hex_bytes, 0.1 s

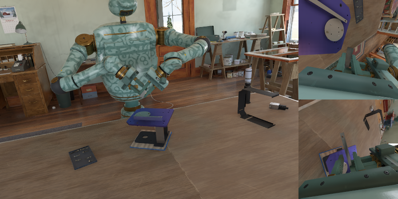R -62 318 1016, 70 71 -11, 69 -71 -12, 29. L -55 318 978, -70 70 11, -70 -71 11, 17. Base. Camera 537, -3 34 94, 100 9 0

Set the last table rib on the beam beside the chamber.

8027FD809800800800FFF800800800800800800FFB800800800
